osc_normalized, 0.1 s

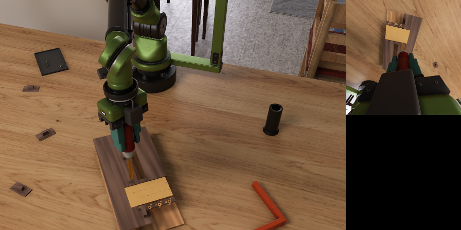R 492 120 213, 4 3 -100, 86 -50 2, 31. Camera 1050 395 856, -70 -21 -68, -29 96 1

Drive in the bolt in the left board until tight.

[-0.001, -0.002, -0.014, -0.011, 0.016, 0.001, 0.99]
